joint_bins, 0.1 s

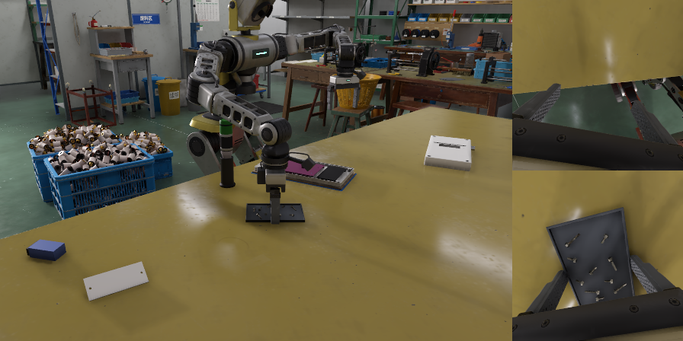R joints 70 59 -83 50 -91 76 -41, 482 -533 12, 0 0 -100, 53 -85 0, 97. L joints 107 59 -110 123 -86 80 27, 364 226 132, 0 0 -100, -57 -82 0, 110. Torso joints 351. Base. Camera 955 -1370 490, -50 79 -36, 85 53 0

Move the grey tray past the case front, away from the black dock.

128 127 128 126 129 129 127 131 128 128 128 128 128 128 128 255 128 128 128 128
